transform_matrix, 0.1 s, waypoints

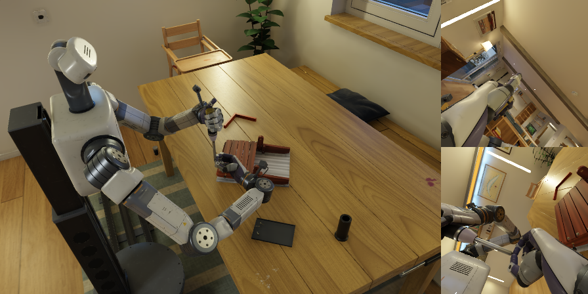R 428 -99 207, -86 44 27, 43 90 -9, 0, tips 20 42 106, 19 54 107, 6 44 66, -10 42 58, -21 41 53. L 394 -131 415, -71 -66 24, -70 64 -32, 0, tips 69 -93 80, 22 -49 86, 5 -43 81, -11 -41 78, -29 -44 74. Base. Camera 132 -1002 1037, 27 73 -63, 92 -40 -7
right matrix: 0.280 0.431 -0.858 0.428 -0.042 0.898 0.437 -0.099 0.959 -0.086 0.270 0.207; gripper: 0.000; thumb: 0.020 0.042 0.106; index: 0.019 0.054 0.107; middle: 0.006 0.044 0.066; ring: -0.010 0.042 0.058; little: -0.021 0.041 0.053
left matrix: -0.051 -0.698 -0.715 0.394 0.396 0.643 -0.656 -0.131 0.917 -0.316 0.243 0.415; gripper: 0.000; thumb: 0.069 -0.093 0.080; index: 0.022 -0.049 0.086; middle: 0.005 -0.043 0.081; ring: -0.011 -0.041 0.078; little: -0.029 -0.044 0.074
base: 0.000 0.000 0.000

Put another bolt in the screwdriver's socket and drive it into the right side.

right matrix: 0.263 0.625 -0.735 0.426 -0.095 0.775 0.625 -0.098 0.960 -0.095 0.263 0.209; thumb: 0.020 0.045 0.104; index: 0.020 0.049 0.104; middle: 0.006 0.044 0.067; ring: -0.010 0.042 0.059; little: -0.021 0.041 0.054
left matrix: -0.052 -0.702 -0.710 0.392 0.393 0.639 -0.661 -0.132 0.918 -0.313 0.242 0.414; thumb: 0.065 -0.095 0.080; index: 0.022 -0.048 0.083; middle: 0.005 -0.043 0.076; ring: -0.011 -0.042 0.075; little: -0.029 -0.044 0.072
base: 0.000 -0.001 0.000
